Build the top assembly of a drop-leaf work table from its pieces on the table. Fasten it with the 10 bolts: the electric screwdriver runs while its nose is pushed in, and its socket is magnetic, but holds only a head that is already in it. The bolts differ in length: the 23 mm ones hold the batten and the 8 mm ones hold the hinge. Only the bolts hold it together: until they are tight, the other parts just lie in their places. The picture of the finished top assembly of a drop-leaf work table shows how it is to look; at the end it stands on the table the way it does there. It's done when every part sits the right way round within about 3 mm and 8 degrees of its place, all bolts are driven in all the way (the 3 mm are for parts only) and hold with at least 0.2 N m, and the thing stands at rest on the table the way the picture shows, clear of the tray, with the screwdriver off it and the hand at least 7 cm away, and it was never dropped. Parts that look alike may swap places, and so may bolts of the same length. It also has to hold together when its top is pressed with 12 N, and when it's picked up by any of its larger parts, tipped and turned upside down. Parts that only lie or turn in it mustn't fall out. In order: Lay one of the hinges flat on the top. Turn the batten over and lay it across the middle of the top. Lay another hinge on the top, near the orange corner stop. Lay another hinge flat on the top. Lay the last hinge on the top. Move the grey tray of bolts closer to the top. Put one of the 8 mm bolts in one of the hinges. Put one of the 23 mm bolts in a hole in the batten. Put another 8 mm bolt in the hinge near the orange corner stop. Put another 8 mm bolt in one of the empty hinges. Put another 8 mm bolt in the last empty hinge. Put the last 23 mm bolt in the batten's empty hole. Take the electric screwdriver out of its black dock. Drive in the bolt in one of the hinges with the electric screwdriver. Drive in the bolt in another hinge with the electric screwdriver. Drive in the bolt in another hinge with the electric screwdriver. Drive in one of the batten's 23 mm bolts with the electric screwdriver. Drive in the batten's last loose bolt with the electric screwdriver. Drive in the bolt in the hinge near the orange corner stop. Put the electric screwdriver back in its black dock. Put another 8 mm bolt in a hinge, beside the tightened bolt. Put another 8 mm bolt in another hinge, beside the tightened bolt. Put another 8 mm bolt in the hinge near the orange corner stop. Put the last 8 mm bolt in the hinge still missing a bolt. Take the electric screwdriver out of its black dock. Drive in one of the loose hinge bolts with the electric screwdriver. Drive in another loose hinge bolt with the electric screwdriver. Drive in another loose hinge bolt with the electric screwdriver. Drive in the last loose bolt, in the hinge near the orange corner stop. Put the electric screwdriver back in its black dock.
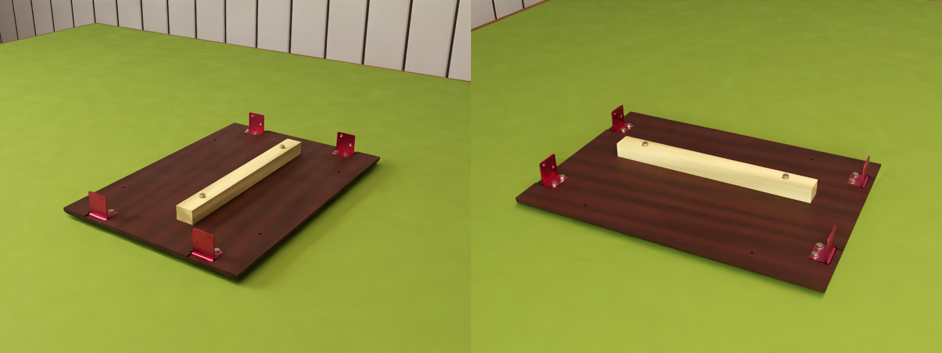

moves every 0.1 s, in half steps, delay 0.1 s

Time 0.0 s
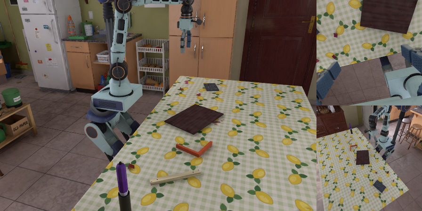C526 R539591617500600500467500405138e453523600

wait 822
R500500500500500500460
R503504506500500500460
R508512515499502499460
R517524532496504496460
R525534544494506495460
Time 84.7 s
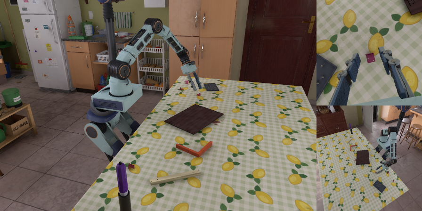C526 R567672667538581456426499432049e491560650

R499514499
hold
hold
hold
hold
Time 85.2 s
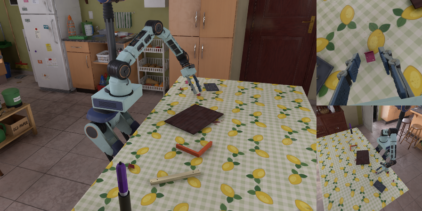C526 R567676667539581457426500433049e491562652

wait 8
R500500500500500500488
R500506500
R500512500
R501516501
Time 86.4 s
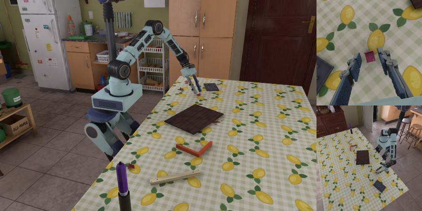C526 R567677667539581457426500433036e491562652

R503516500
R501510499
hold
hold
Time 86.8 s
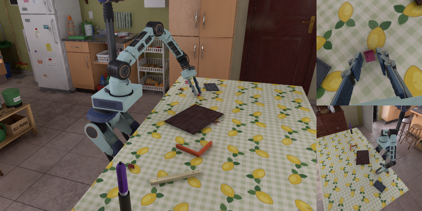C526 R567680667539581457426500433037e492564653

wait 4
R500500500500500500463
hold
hold
hold
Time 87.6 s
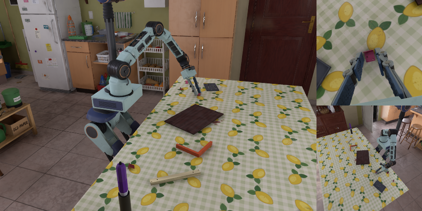C526 R567680667539581457426500433024e492564653

hold
hold
hold
hold
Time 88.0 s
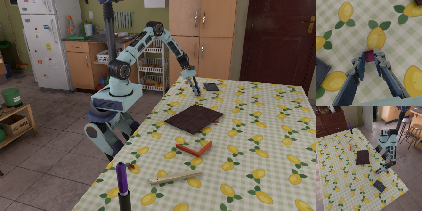C526 R567680667539581457426500433022e492564653

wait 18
R500496500
R500488500
R499472499503502500500
R498450496510506501500
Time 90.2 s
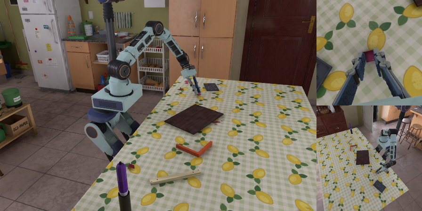C526 R567679667539581457426500433022e492563652

R501430490520512502500
R501416482533520503500
R500412473540526504500
R497416462544530505500
